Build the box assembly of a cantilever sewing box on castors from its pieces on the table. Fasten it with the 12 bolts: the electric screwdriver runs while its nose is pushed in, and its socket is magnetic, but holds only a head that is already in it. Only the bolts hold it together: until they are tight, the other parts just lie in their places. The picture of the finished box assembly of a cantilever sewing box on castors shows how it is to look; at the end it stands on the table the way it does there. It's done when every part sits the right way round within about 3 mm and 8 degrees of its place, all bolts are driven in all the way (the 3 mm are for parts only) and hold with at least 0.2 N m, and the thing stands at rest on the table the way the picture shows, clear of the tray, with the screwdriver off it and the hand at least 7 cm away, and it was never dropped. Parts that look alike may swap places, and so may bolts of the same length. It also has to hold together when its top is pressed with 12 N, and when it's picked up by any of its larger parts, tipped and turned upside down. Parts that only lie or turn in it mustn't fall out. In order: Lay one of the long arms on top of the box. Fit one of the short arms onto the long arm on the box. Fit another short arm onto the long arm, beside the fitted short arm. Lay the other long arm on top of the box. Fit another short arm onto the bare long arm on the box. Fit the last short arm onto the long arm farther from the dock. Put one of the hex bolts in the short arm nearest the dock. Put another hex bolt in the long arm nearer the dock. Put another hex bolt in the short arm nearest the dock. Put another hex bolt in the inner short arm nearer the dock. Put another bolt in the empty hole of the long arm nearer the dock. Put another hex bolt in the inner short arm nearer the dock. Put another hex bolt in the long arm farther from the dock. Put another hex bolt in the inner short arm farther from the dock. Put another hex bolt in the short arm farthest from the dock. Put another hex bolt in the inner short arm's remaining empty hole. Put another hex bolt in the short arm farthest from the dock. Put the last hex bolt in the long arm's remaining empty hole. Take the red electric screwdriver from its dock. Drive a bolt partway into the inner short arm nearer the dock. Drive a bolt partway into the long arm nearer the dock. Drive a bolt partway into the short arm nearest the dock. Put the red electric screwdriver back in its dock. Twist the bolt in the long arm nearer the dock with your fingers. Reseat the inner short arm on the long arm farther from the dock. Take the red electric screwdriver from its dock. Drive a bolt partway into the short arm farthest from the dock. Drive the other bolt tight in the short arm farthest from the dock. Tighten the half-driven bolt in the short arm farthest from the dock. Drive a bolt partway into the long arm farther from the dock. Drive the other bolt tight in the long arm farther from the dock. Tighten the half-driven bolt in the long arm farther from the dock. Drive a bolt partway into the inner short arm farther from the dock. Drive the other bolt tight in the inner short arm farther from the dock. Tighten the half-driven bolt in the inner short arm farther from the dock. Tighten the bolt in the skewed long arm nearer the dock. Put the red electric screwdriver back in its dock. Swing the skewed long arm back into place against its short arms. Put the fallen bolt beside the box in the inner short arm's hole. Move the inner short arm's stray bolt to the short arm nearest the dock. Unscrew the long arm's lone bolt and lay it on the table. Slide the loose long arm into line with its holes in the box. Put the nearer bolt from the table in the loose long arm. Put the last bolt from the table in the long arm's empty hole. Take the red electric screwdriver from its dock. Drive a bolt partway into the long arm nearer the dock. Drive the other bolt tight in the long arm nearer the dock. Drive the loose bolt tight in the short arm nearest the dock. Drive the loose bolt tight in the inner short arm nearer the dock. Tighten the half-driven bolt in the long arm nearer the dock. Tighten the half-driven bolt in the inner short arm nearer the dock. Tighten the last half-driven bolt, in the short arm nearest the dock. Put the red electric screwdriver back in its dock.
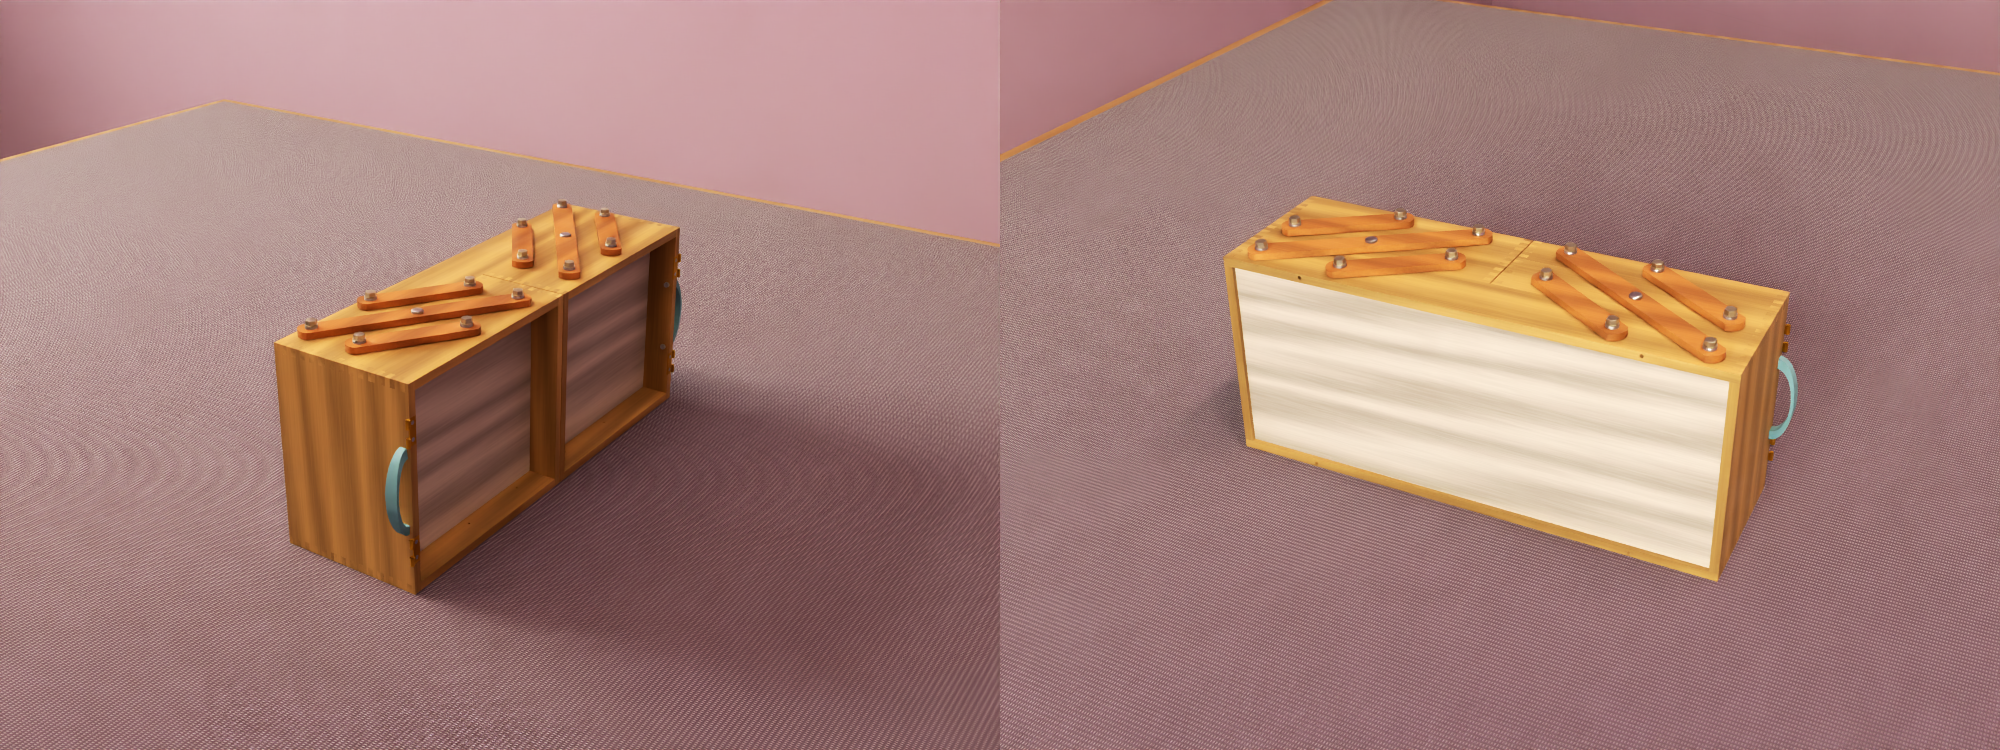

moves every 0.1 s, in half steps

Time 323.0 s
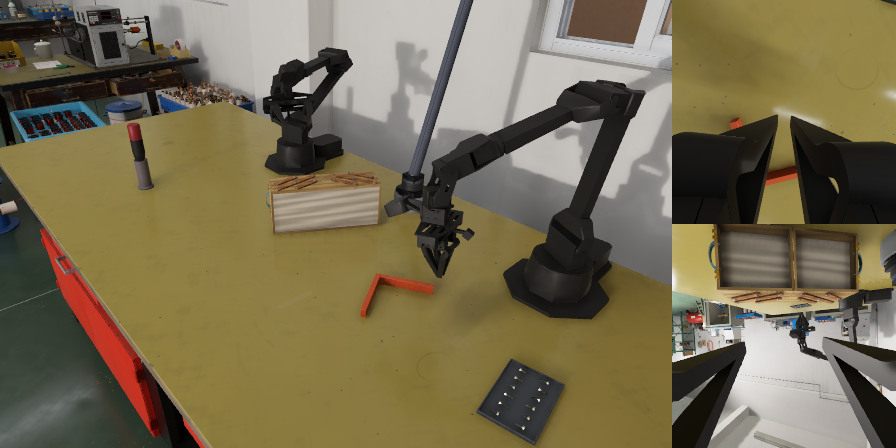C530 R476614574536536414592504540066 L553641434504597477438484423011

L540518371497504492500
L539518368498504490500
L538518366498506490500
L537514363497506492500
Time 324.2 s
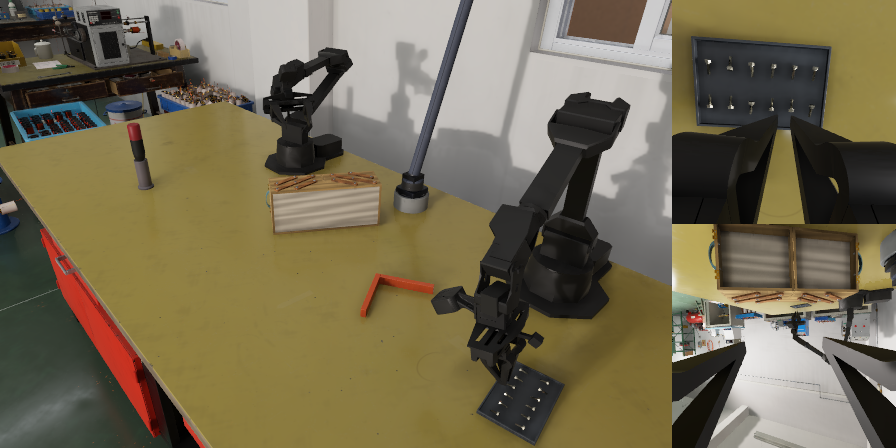C530 R476614574536536414592504540066 L571655383519596478429498430011

L501516468
L495508476497502503500
hold
hold
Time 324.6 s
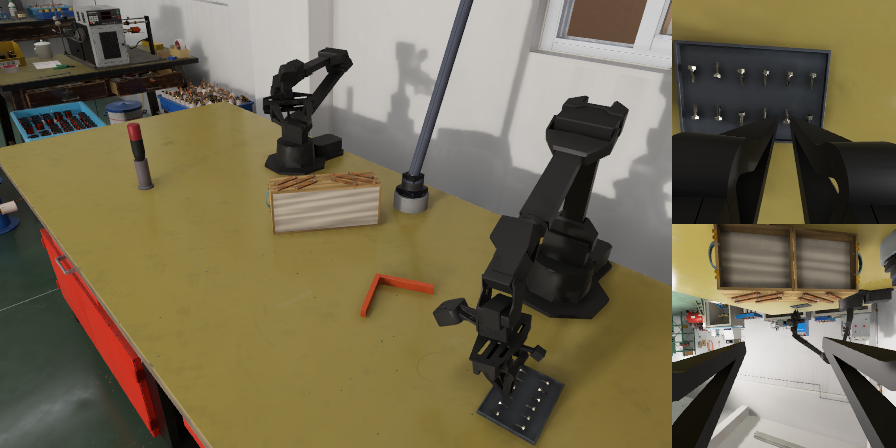C530 R476614574536536414592504540066 L571658381519596478428498430011

hold
hold
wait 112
L493490490
L490492493
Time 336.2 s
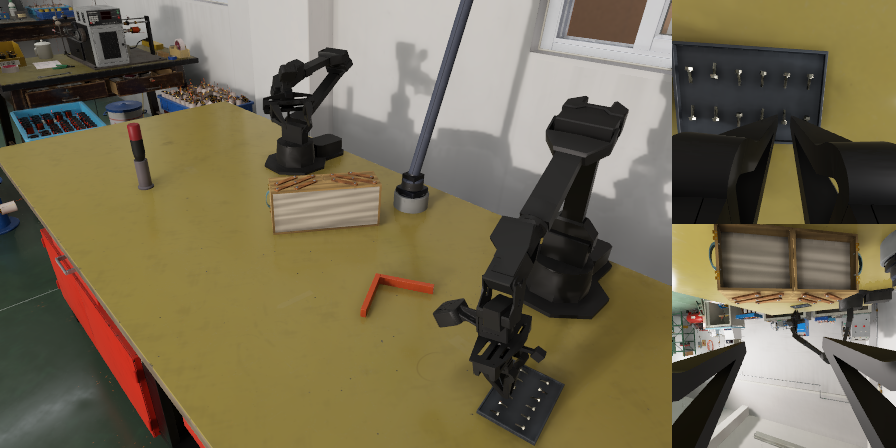C530 R476614574536536414592504540066 L571658381519596478428498430011

L485498495
L482506496497498501500
L481512498497496501500
L483516499
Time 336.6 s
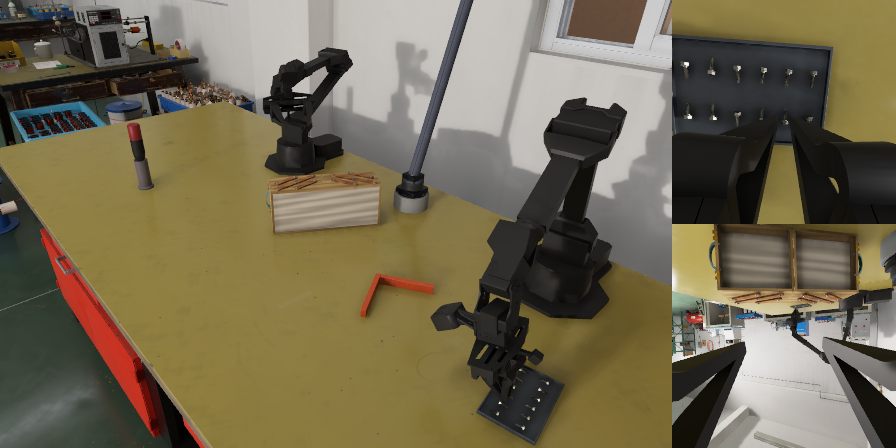C530 R476614574536536414592504540066 L571660381520596479429499429011

L487516499497498501500
L490512498
L493508501
hold
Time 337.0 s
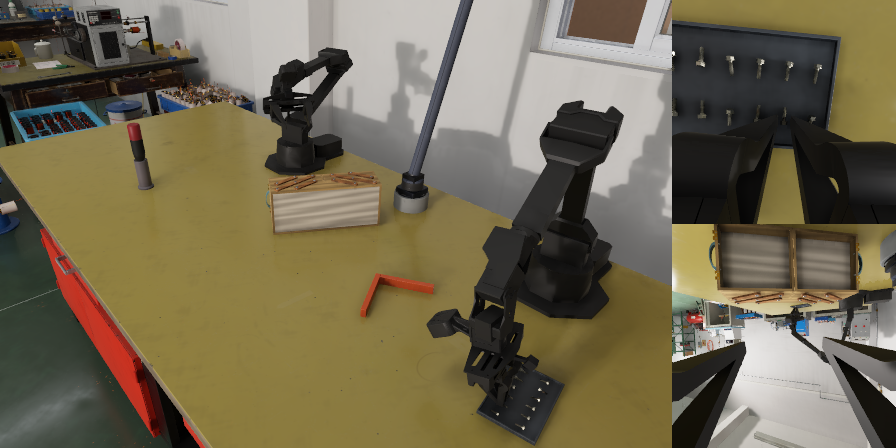C530 R476614574536536414592504540066 L570663381520596479430499428011

hold
hold
L496498500500502500496
hold
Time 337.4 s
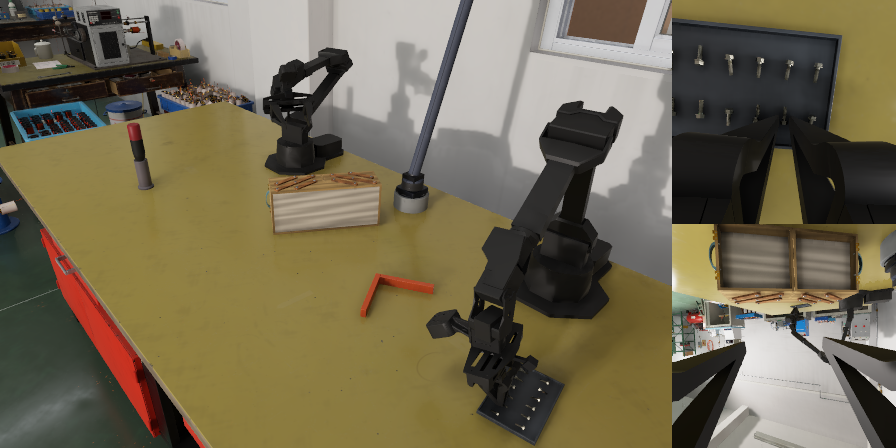C530 R476614574536536414592504540066 L570664381520596479430499428007

hold
L496496500499502502497
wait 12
L494494499
L490484498497502503500
L486470496496502505500
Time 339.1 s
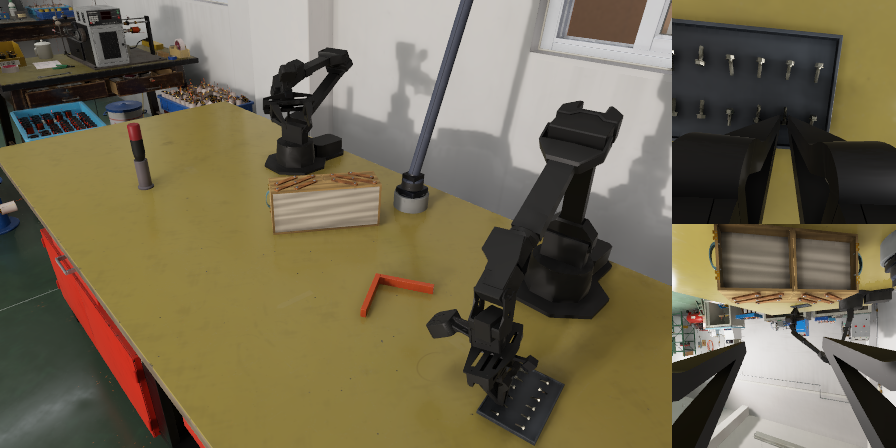C530 R476614574536536414592504540066 L570663381520596479430499428006

L484460497
L480448500495502506500
L474442508493502510500
L471442522496502514500
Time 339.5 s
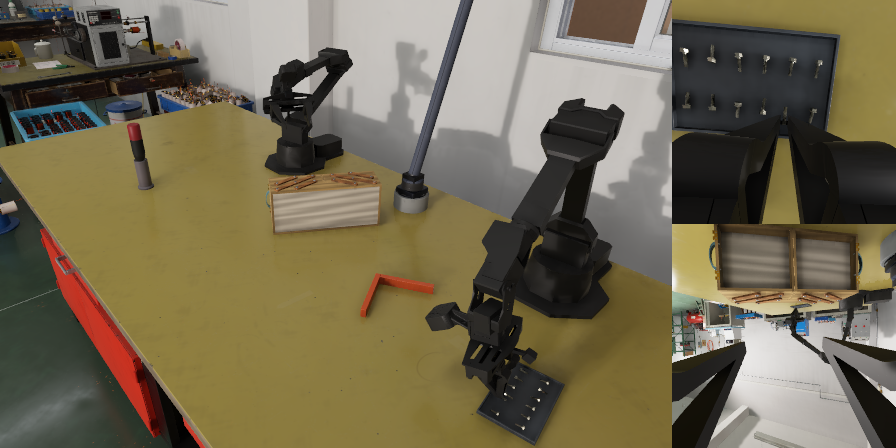C530 R476614574536536414592504540066 L569661383520596480430500428006

L459446543499504517500
L450454563502504521500
L437458583505506524500
L426460596507508527500
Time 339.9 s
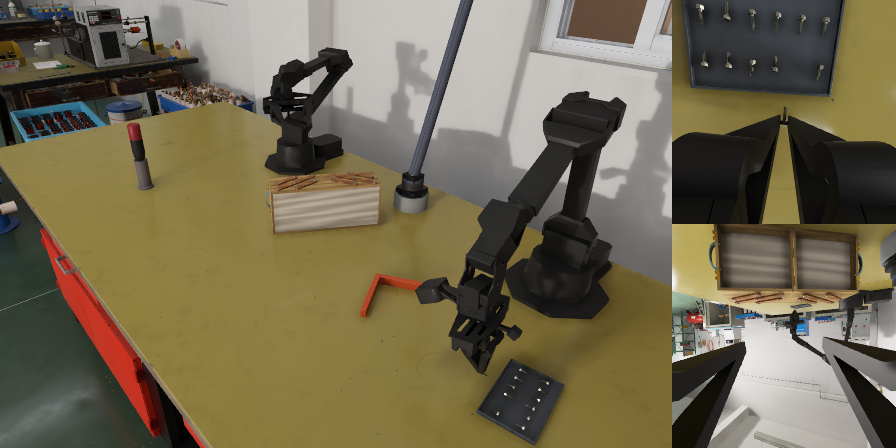C530 R476614574536536414592504540066 L563656391512598481430495429006

L419462604508508530500
L417464608510508533500
L415464611511508534500
L415460613512508532500
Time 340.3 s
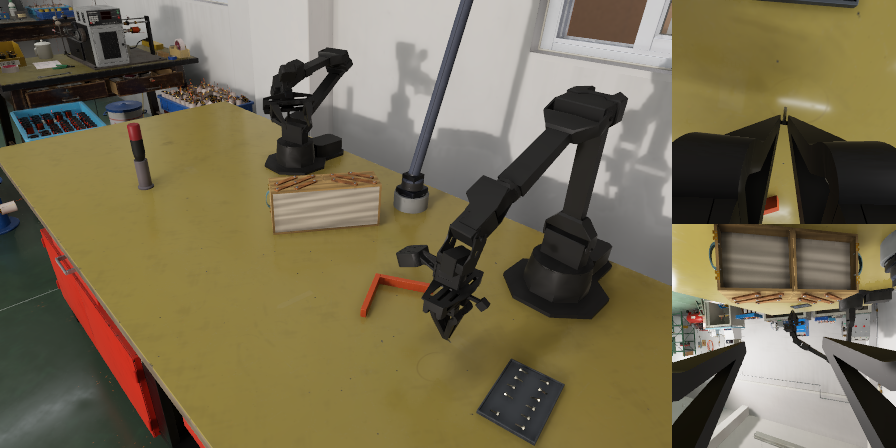C530 R476614574536536414592504540066 L549652409495599489427489432006

L415458613514510533500
L413458612514510533500
L412458610516510533500
L411458611517510531500
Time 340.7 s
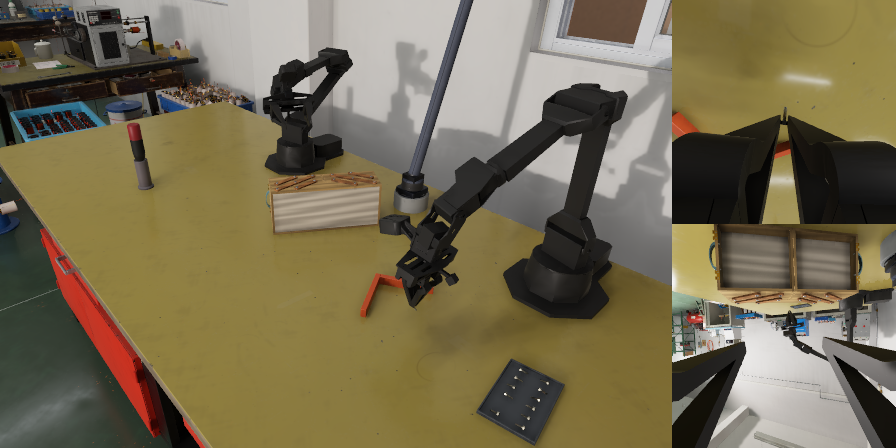C530 R476614574536536414592504540066 L538649425482598497426485435006

L411456611517510530500
L408452612517512530500
L408450612519512530500
L408454612520512529500
